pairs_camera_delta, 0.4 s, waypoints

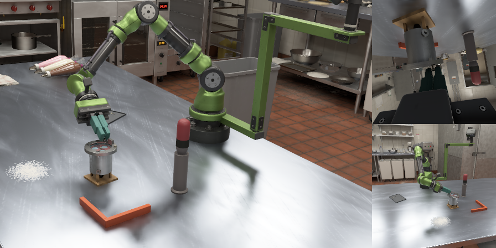R -233 29 1369, 45 70 -55, 85 -14 51, 6. Camera 657, 6 -93 -36

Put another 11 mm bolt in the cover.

position x=-3 y=+0 z=+2 rotation rx=-6.2 ry=+1.0 rz=-3.7 grip=-6
